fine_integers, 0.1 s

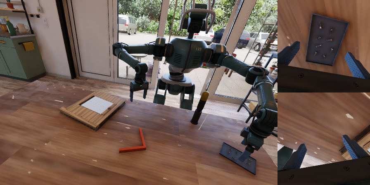R 411 -286 102, 0 -1 -100, 65 -76 1, 88. L 619 286 56, 0 0 -100, 87 -49 0, 110. Base. Camera 1108 -172 563, -85 -14 -51, -21 97 8
41114,-28608,10178,29393,10836,-3,8800,61903,28582,5646,27096,15846,38,11000,0,0,0

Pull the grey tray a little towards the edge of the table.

41143,-28601,10156,29396,10836,-10,8800,61968,28461,2988,27130,15765,35,11000,-2,-15,-1
